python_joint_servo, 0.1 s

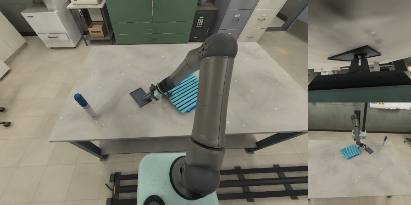R joints 11 45 18 112 60 45 38, 505 199 18, -4 77 -64, -100 -5 0, 6. Torso joints 429. Base. Camera 5 149 670, 57 -1 -82, -2 -100 0
arm.servo_j([0.190, 0.777, 0.310, 1.953, 1.055, 0.777, 0.656])
arm.gripper.move(0.006)
torso.move(0.429)
base.move(0.000, 0.000, 0.000)

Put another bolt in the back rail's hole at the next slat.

arm.servo_j([0.190, 0.757, 0.305, 1.952, 1.045, 0.793, 0.676])
arm.gripper.move(0.000)
